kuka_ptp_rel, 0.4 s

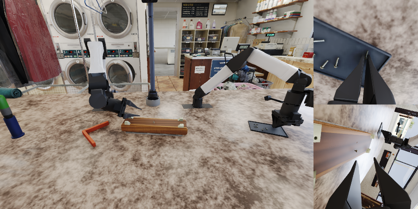R joints 14 11 121 24 24 2, 322 -73 861, -6 93 -37, -42 31 85, 28. L joints -42 42 72 66 90 -52, 346 605 775, 0 0 -100, 17 99 0, 6. Camera 922 -11 1167, -91 4 -41, 5 100 -1

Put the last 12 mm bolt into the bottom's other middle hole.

R: GRIP(27.9)
L: PTP_REL {A1 0.47, A2 -0.05, A3 0.00, A4 0.31, A5 0.00, A6 -6.54}
L: GRIP(3.3)
